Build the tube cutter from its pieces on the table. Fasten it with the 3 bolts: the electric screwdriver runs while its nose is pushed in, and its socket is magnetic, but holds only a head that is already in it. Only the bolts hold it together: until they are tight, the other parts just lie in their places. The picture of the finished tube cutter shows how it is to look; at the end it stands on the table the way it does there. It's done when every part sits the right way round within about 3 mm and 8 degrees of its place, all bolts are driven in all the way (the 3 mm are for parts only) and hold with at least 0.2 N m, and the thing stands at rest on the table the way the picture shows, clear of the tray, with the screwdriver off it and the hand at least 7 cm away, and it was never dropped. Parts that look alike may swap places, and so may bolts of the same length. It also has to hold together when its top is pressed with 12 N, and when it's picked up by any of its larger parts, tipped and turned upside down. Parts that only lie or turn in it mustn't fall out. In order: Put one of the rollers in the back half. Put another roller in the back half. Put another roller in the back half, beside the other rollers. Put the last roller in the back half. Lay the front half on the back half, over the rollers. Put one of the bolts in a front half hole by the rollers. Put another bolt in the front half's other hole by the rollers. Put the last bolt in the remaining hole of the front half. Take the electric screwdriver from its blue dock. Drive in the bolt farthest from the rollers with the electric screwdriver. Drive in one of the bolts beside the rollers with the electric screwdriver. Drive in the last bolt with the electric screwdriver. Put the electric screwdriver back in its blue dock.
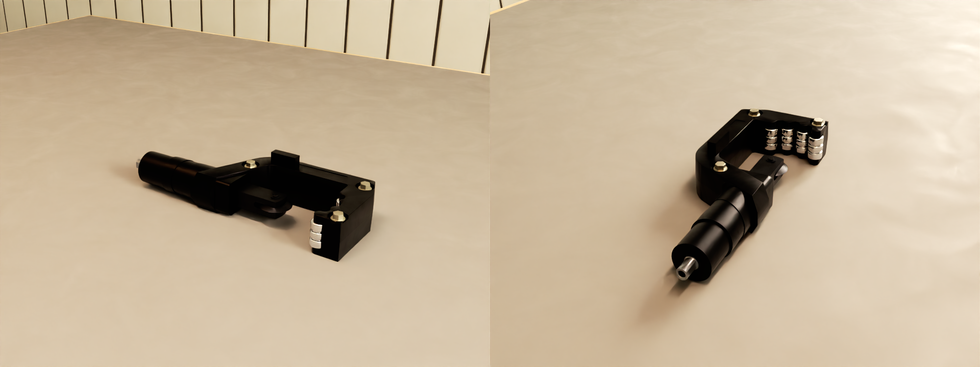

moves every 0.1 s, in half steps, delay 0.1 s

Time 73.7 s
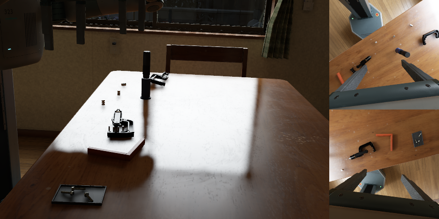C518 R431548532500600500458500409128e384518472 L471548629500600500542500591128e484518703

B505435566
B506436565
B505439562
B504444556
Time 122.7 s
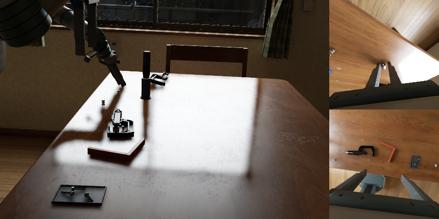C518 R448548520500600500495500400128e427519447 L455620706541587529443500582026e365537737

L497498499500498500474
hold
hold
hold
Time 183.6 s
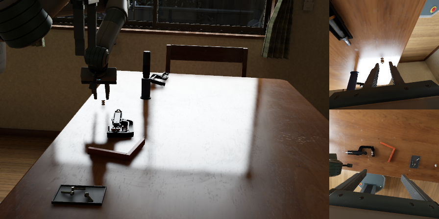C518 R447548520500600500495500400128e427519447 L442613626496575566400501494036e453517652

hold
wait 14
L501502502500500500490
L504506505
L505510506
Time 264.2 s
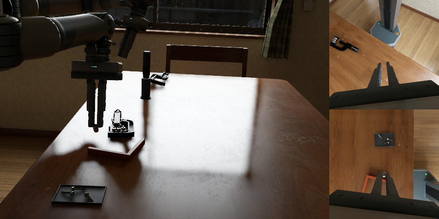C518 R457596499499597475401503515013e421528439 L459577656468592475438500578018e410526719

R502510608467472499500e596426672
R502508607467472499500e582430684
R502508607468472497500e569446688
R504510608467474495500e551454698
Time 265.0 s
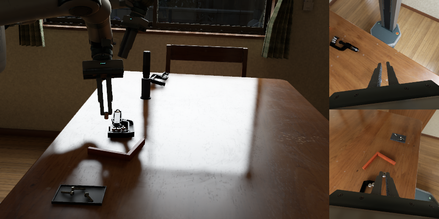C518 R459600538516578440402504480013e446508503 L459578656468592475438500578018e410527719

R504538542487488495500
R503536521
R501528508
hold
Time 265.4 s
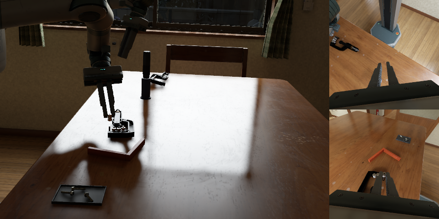C518 R460606547523571434404505472013e448514519 L459578656468592475438500578018e411527719

hold
hold
hold
hold
hold
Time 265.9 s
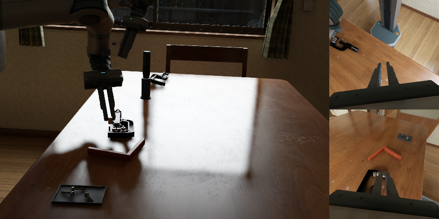C518 R460608547523572434404505471013e448515519 L459578656468592475438500578018e410527719

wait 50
R497500499
R495504498498500501500
R493508499
R494508501
hold
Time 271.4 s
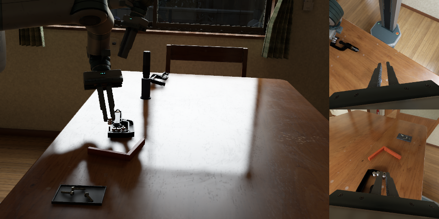C518 R460609547523571434404504471013e448516520 L459578656468592475438500578018e410527719

R499502498
R501500497
R500500496
hold
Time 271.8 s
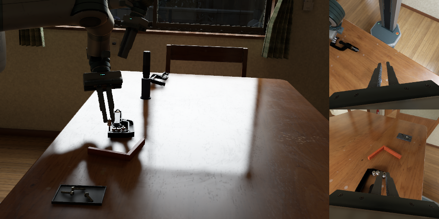C518 R460610547523571433404504471013e448517520 L459578656468592475438500578018e410527719

hold
R496498500
hold
R499500503
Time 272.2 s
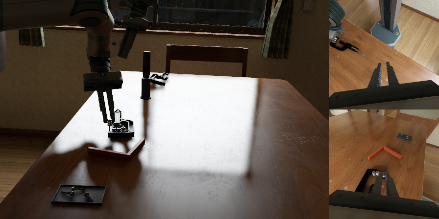C518 R460610547523571434404504471013e448517520 L459578656468592475438500578018e410527719

hold
R502500499
R500500496
hold
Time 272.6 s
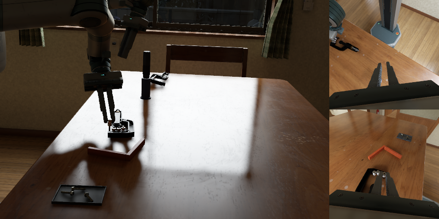C518 R460610548523571433404504471013e448517521 L459578656468592475438500578018e410527719

R498502495
R497506497
R498510496
R498514496501500502500
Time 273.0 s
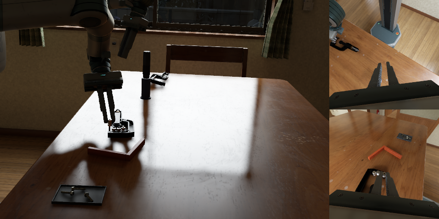C518 R460610547523571433404504471013e448517521 L459578656468592475438500578018e410527719

R499498498500500500500
R498498496503500501500
hold
hold
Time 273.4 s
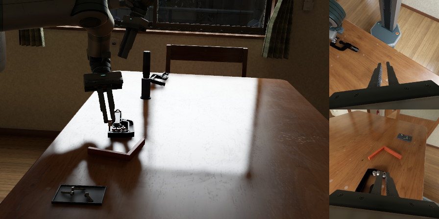C518 R460610547523571433404504471013e448517521 L459578656468591475438500578018e411527719

hold
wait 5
R497500499
R497502497
R497506497
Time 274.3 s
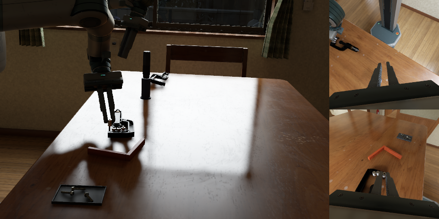C518 R460610547523571433404504471013e448517520 L459578656468592475438500578018e410527719

R497506497501500502500
hold
hold
hold
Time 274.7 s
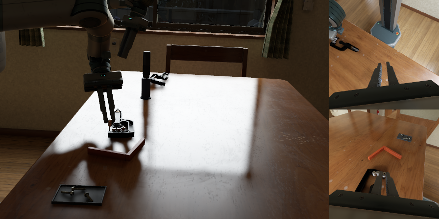C518 R460610547523570433404504471013e448517521 L459578656468592475438500578018e410527719

R497504497
hold
R497504499
hold
R498504496
R498504495
hold
R496504495
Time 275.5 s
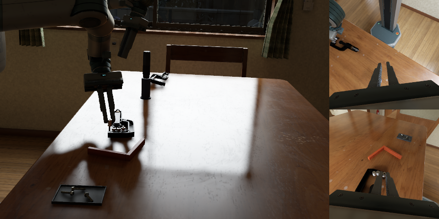C518 R460610547523571433404504471013e448517521 L459578656468592475438500578018e411527719

hold
R493504494
hold
R495504498
hold
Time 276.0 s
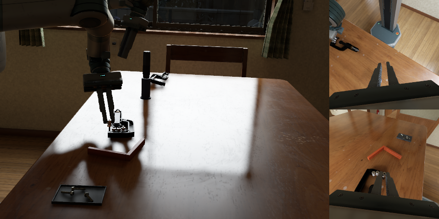C518 R460611547523571433404504471013e448517520 L459578656468592475438500578018e411527719

R498500501500500500500
R497500499
R497502499
R497504499
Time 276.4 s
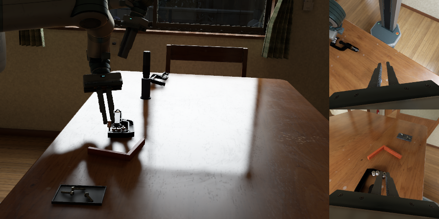C518 R460611547523571433404504471013e448517520 L459578656468592475438500578018e410527719

R497504499500498500500
R499504498
R499504498
R499504498499500498500
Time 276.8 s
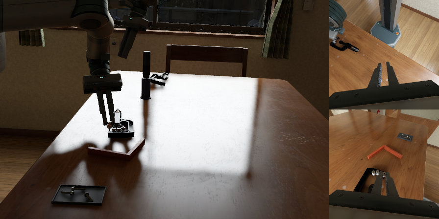C518 R460612547524571433405504470013e448518521 L459578656468592475438500578018e410527719

R499504498
R497504499
R499506498
R497506499
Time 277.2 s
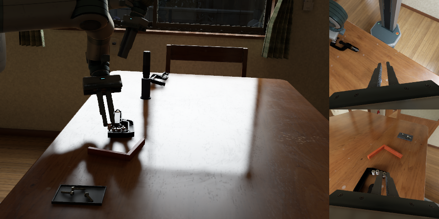C518 R460613547524570433405504470013e448519521 L459578656468592475438500578018e410527719

R497506499
R497504499
R497504499
R497504499
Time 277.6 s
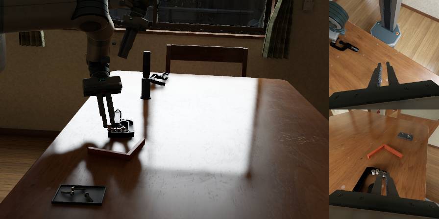C518 R460614547524570433405504470013e448520521 L459578656468592475438500578018e410527719

R497504499
R499504498
R499506498
R499506498500500500500
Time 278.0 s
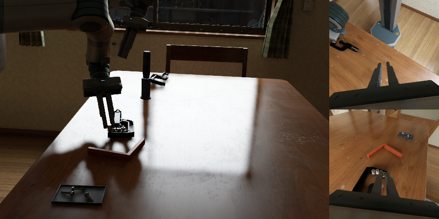C518 R460615547524570433405504470013e448520522 L459578656468592475438500578018e410527719

hold
R497502499
R497502499500500500500
R497504499
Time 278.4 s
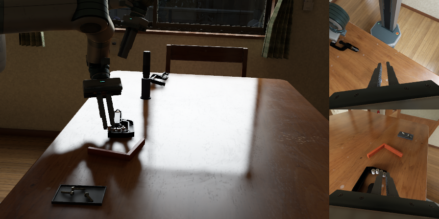C518 R460616547524570433405504470013e448521522 L459578656468592475438500578018e410527719

hold
R499504498
hold
R498502496
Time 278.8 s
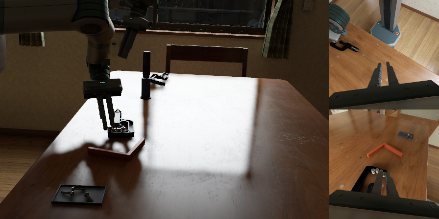C518 R460616547524570433405504470013e449521522 L459578656468592475438500578018e410527719

R498502496
R498502496498500501500
R498504496
hold
R499506498500500500500
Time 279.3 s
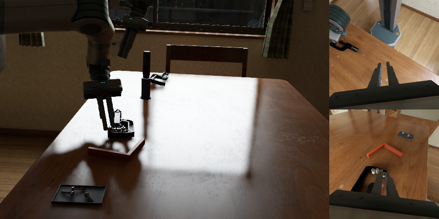C518 R460616547524569432405504470013e449522522 L459578656468592475438500578018e410527719

hold
hold
R498504496502500499500
R498504496499500498500
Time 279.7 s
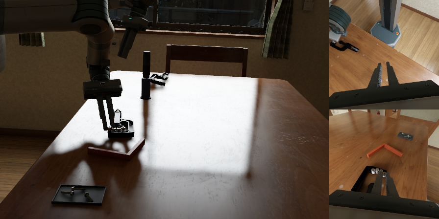C518 R460616547524569431405504470013e448522523 L459578656468592475438500578018e411527719

R499498498500500500500
hold
hold
hold
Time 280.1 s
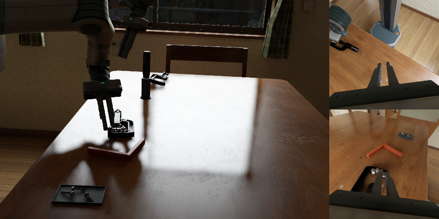C518 R460616547524568431405504470013e448522523 L459578656468591475438500578018e411527719

hold
hold
hold
R499500498500500500515
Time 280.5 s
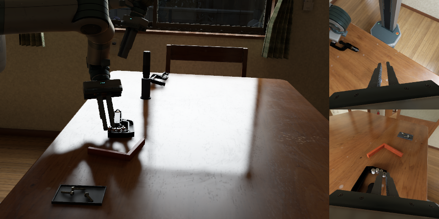C518 R460616547524569431405504470013e448522523 L459578656468592475438500578018e410527719

R499500498500500500505
hold
hold
hold
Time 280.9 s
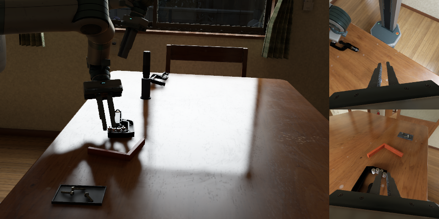C518 R460617547524569431405504470018e448522523 L459578656468592475438500578018e410527719

hold
hold
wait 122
R497498499 L497498499500500500528
R499490498 L501500508504496498500
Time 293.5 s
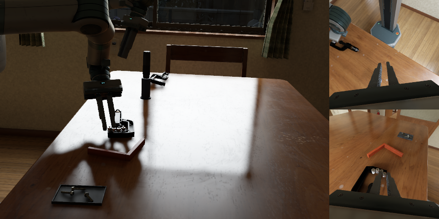C518 R460617547524569431405504470018e448522523 L459578656468592475438500578021e410527719

R499478498 L510506522505492496500
R499460498 L520512546510486493500
R498444496 L530520568516480491500
R499434487e490432493 L540526585522474490500
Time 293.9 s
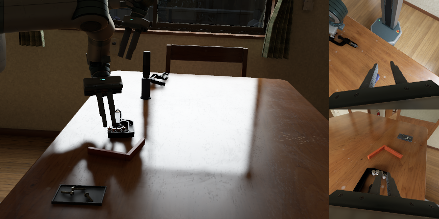C518 R460612547524569431405504470018e448520522 L462579661472593477433499574046e409527720

R498428475e485416487 L544530594526472489500
R493430450503500501500 L547536600527470488500
R485436428503500503500 L546540602528470490500
R480440402503500503500 L547538601528470490500
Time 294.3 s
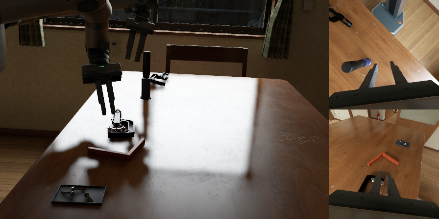C518 R460600541524569432405504470018e446507519 L470586678481597487421493561046e406528722

R477444385504500505500 L550536598529470491500e510500493
R475448375 L551536600530470493500
R476450373502502505500e460450371 L553532603531472495500
R476450373502502505500 L554530607531472497500
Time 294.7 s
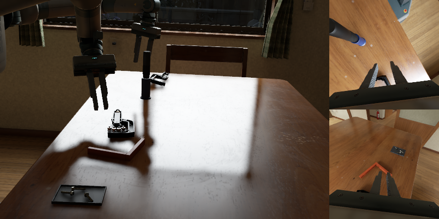C518 R456591521523572434405503469018e442496498 L479592697486599500411487544046e407528722

R477446375 L553528608531472497500
R477450379502502504500 L547532601530474498500
R477454390503502503500e433470383 L541538591528478499500
R479464413 L532544571522484499500
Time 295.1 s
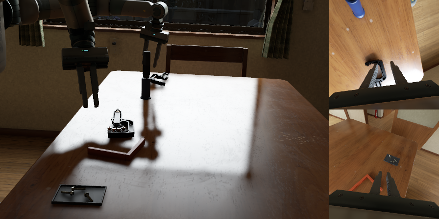C518 R453582500521573435405501470018e432488474 L488598716485598515405482526046e413529718

R481472438501500502500 L523546551515488500500
R487484466 L514542527511494500500
L506536508
L502520499
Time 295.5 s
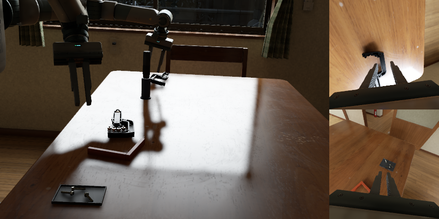C518 R450577490520574436405500470018e423485460 L492606724483596522404479517046e418533713

hold
hold
hold
hold
hold
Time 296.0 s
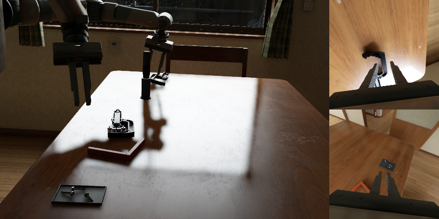C518 R450577489520574436405500470018e423485460 L492608724484596523404479517046e419534713

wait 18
L497498499500500500488
L498502496
L498508495
L496518495
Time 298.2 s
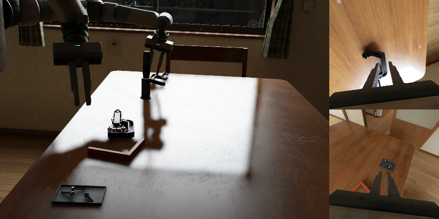C518 R450577489520574436405500470018e423485460 L492609724483596523404479517034e419534713

L494526501499498498500
L493530503
L492530506
L494524505
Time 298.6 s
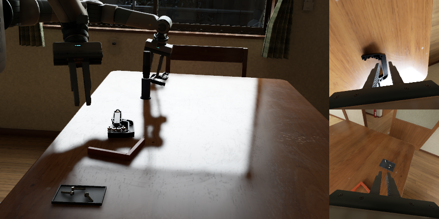C518 R450577489520574436405500470018e423485460 L491613724484596522403480517034e418536713

L495516504
hold
hold
hold
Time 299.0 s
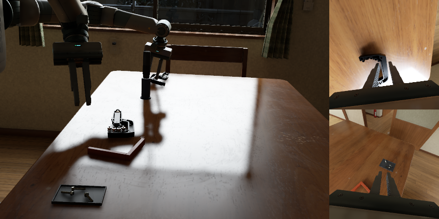C518 R450577489520574436405500470018e423485460 L491617725484596522403480517034e418537713

L499498498500500500466
hold
hold
hold
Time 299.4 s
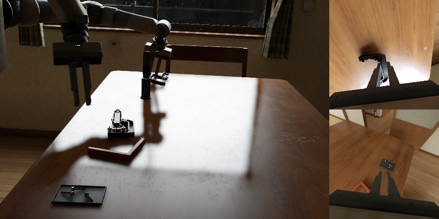C518 R450577489520574436405500470018e423485460 L491617725484596522403480517020e418537713

L499494498
L499490498
L497480499
L497466499
L497458499
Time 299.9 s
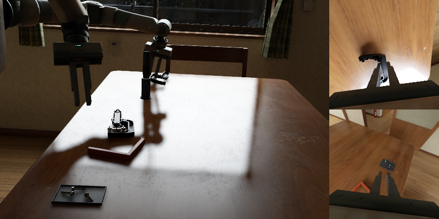C518 R450577489520574436405500470018e423485460 L491616725484596522404480517021e418537713

L497462499
L497472499
hold
L499492498
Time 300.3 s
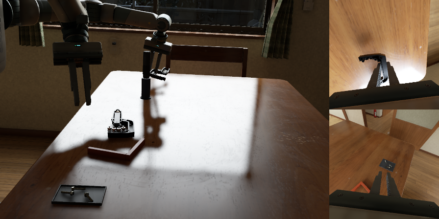C518 R450577489520574436405500470018e423485460 L491610725484596522403480517021e417535714

hold
hold
hold
hold
hold
hold
hold
L497496499
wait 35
R499496503503500501528 L499492498
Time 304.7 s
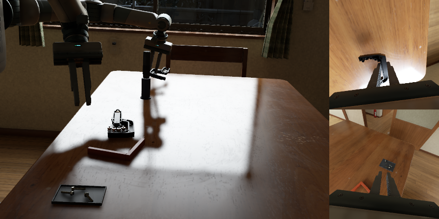C518 R450577489520574436405500470018e423485460 L491610725484596522403480517020e417535714

R501494508508502503500 L497484499
R508492518515502504500 L497468497
R514494531525504506500 L497446497
R519492542535506509500 L498430490
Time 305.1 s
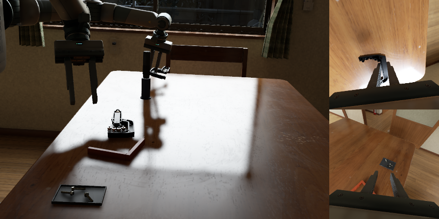C518 R451577491518577439404500471046e422484459 L491608725484596522403480517020e417534714

R521490552540506511500 L498420481496500500500
R523490557544506511500e487512471 L496420462489498500500
R527490560544506511500 L497424435481496502500
R529490559544508511500 L498428413474494501500
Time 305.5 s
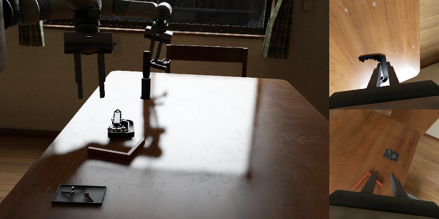C518 R455575500511590457403499474046e420486453 L491596722484597519403480517020e417529714

R528490558545508508500 L500428402468492501500
R525490557545506508500 L499424395466492502500
R523490556545506508500 L498422387463492501500
R523490556545506508500 L496422383463492501500e515478485
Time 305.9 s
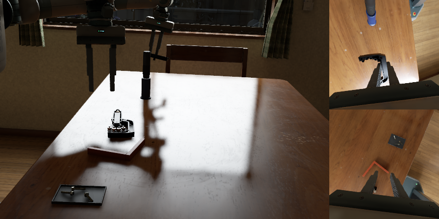C518 R460574511503598482402499479046e418490449 L491584706483598501403483516020e418525713

R523492557545508508500 L498422387463492501500
R523490557546508506500 L497422390461494502500
R524490559546508506500e502542479 L496424392461494502500
R526490558546506506500 L493426391461494500500
